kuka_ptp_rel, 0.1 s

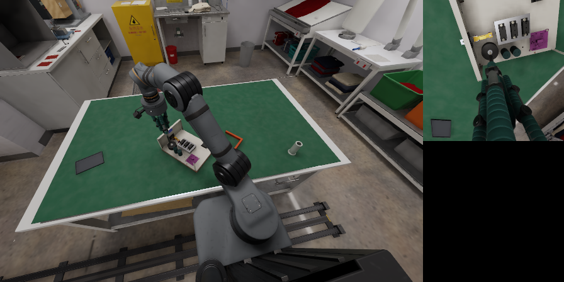R joints -14 -22 37 70 -26 86 27, 566 288 193, 0 -1 -100, -28 -96 1, 30. Torso joints 701. Base. Camera 12 153 766, 58 -13 -80, -22 -98 0

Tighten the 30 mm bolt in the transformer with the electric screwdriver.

PTP_REL {A1 0.09, A2 0.02, A3 0.18, A4 0.06, A5 0.12, A6 -0.31, A7 0.01}
GRIP(0.0)
